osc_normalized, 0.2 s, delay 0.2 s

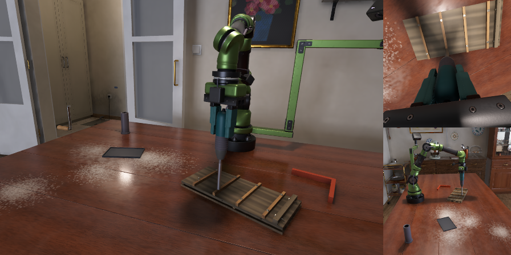R 452 13 198, 3 0 -100, 37 93 1, 34. Camera 1030 119 371, -91 -30 -27, -32 95 3

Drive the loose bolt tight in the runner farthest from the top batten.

[-0.047, -0.093, -0.007, 0.124, -0.055, 0.002, 0.49]
